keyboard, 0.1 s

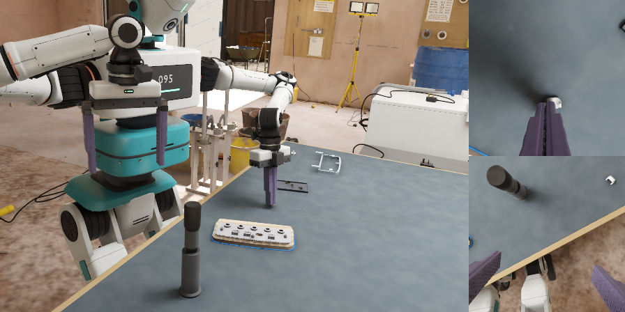R -202 302 796, 0 100 0, -89 0 -46, 128. L 147 543 1170, 9 99 -11, 79 0 61, 1. Base. Camera 566, 2 33 95, 100 -6 0

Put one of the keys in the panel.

L> r1 x1
